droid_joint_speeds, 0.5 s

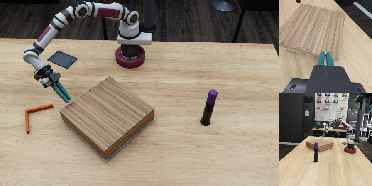R joints 48 57 65 12 91 -151, 427 -252 122, 32 55 -77, 86 -50 0, 6. Camera 1241 123 1080, -67 -4 -74, -5 100 -1

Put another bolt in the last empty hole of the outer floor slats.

[0.00, 0.01, 0.00, 0.01, -0.01, 0.00, 1.00]
